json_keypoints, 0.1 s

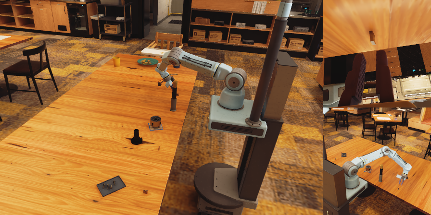R 481 -347 57, -58 -4 -82, 7 -100 0, 16. Base. Camera 224 1409 881, 17 -85 -49, -97 -22 4
{"arm": {"points": [550.3, -342.3, 154.8, 479.7, -328.9, 57.0, 482.3, -364.8, 56.8]}, "base": [0.0, 0.0, 0.000]}

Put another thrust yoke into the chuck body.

{"arm": {"points": [545.8, -341.8, 139.5, 475.6, -328.6, 41.5, 478.2, -364.5, 41.3]}, "base": [0.0, 0.3, 0.000]}
